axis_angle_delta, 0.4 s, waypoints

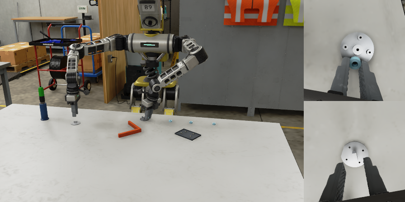R 522 -344 62, 0 -1 -100, 98 19 0, 30. L 402 52 24, -14 -25 -96, -86 50 0, 17. Base. Camera 2005 431 697, -92 -20 -33, -21 98 -1

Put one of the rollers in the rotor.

right position: 0.0 0.0 0.0
left position: -0.2 -0.3 -0.1; rotation: 0.86 -0.51 0.00 14.0; gripper: 0.0
base: 0.0 0.0 0.0
